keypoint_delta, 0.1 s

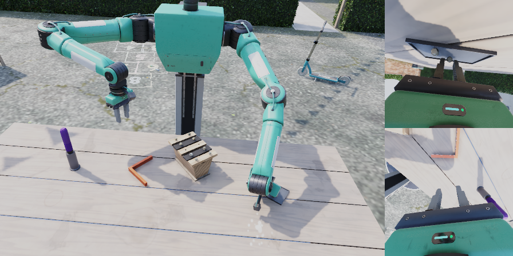R -277 649 951, 0 100 0, -56 0 -83, 37. L 382 875 790, 49 64 58, -76 0 65, 22. Base. Camera 1659, 2 59 81, 100 -4 0

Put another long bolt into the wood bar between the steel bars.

L499505500501500499501500499
